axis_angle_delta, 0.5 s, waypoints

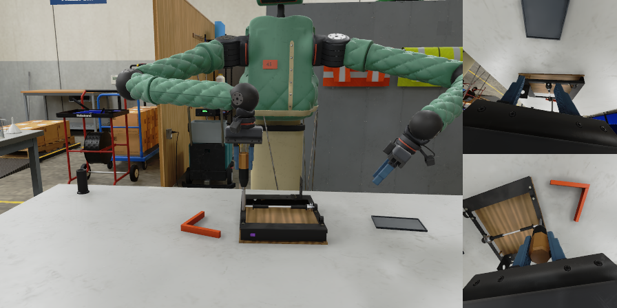R 748 -116 196, -2 0 -100, 0 -100 0, 30. L 701 300 154, -14 -55 -82, 96 -26 1, 60. Camera 1870 -38 475, -97 -10 -21, -10 99 0

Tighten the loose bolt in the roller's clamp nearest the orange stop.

right position: 0.2 0.1 -0.4; rotation: 0.32 0.94 -0.12 0.3; gripper: 2.1
left position: 0.0 0.0 0.0; rotation: 0.52 0.85 -0.04 0.1
